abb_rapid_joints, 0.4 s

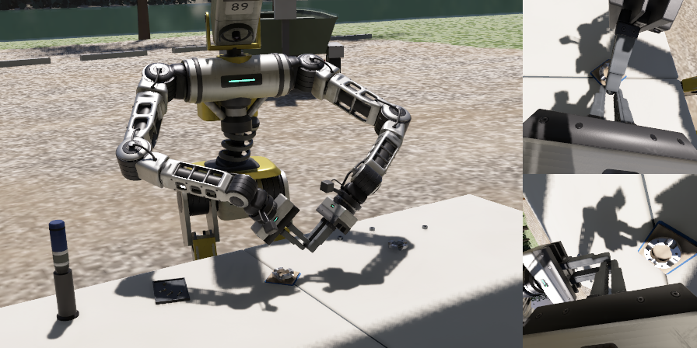R joints 57 24 -78 78 -84 49 37, 473 36 845, 0 70 -71, 0 -71 -70, 7. L joints 59 37 -84 80 -69 47 -68, 473 58 835, 0 -71 -71, -100 1 0, 15. Torso joints 443. Base. Camera 1839 -477 1435, -92 28 -27, 30 95 -3
T_ROB_R: MoveAbsJ [56.9,23.8,-78.1,77.5,-84.2,48.9,36.9], vmax, fine, tool0;
T_ROB_R: g_MoveTo 6.5;
T_ROB_L: MoveAbsJ [59.4,37.0,-84.0,80.0,-69.3,47.3,-67.8], vmax, fine, tool0;
T_ROB_L: g_MoveTo 15.3;
Set_torso [442.7];
Set_base [0.0,0.0,0.0];

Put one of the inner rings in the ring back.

T_ROB_R: MoveAbsJ [56.9,23.9,-78.1,77.6,-84.4,48.9,37.1], vmax, fine, tool0;
T_ROB_R: g_MoveTo 0.0;
T_ROB_L: g_MoveTo 28.1;
